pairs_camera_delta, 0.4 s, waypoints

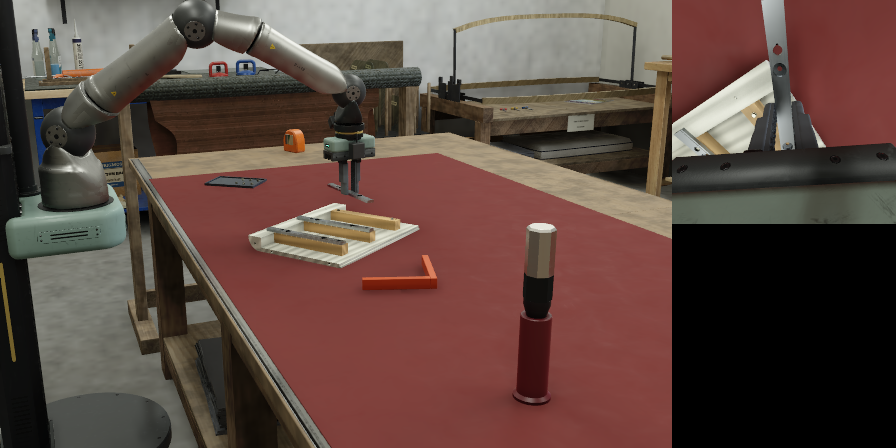R 32 -82 1819, 1 96 28, 88 -15 45, 16. Base. Camera 496, -2 -96 -28

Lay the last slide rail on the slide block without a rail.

position x=+14 y=+18 z=-42 rotation rx=-0.3 ry=-16.5 rz=-4.6 grip=-16 | base forward=+0 left=+0 turn_left=+0.0
